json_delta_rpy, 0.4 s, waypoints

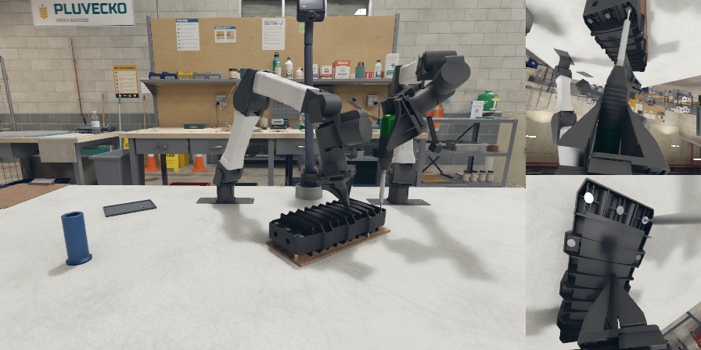R 332 49 86, 14 21 -97, 42 87 25, 2. L 303 147 225, 9 -82 -56, 99 11 1, 35. Camera 1019 -143 312, -97 -3 -22, -3 100 0

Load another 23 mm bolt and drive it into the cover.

{"right": {"position": {"x": -0.2, "y": -0.3, "z": -0.1}}, "left": {"grip": 0.33}}
